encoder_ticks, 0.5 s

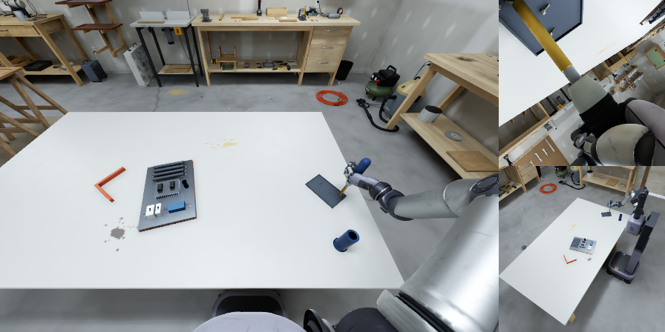R joints 127 46 -19 92 -76 65 -75, 550 -408 901, 96 -28 -8, 27 95 -17, 0, tips 14 55 98, 17 60 105, 4 32 102, -11 49 102. Torso joints 738. Base. Head 0 50. Camera 128 -2 1407, 65 0 -76, 0 -100 0
3488,2572,1832,3089,1178,2793,1200,0,14,55,98,17,60,105,4,32,102,-11,49,102,738,0,0,2048,2047,2612

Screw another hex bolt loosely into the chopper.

3361,2557,1855,2879,968,2958,1371,0,17,68,90,17,54,104,5,27,99,-11,49,102,738,0,0,2048,2048,2612
